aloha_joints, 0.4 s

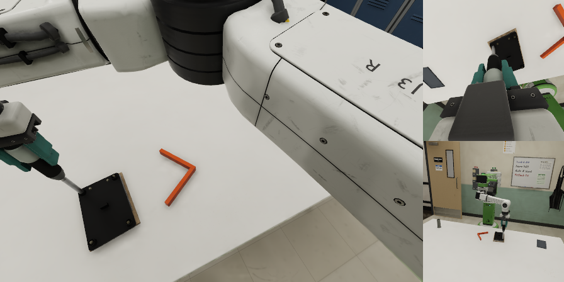R joints -7 98 -98 77 99 -84 90, 838 392 187, 1 0 -100, -13 -99 0, 37. Torso joints 351. Base. Head -25 52. Camera 510 163 505, 56 -26 -79, -42 -91 0
[-0.116, 1.709, -1.709, 1.336, 1.736, -1.468, 1.563, 0.39, 0.351, 0.000, 0.000, 0.000, -0.436, 0.907]

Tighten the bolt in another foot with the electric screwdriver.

[-0.067, 1.751, -1.676, 1.488, 1.757, -1.483, 1.668, 0.00, 0.351, 0.000, 0.000, 0.000, -0.435, 0.908]
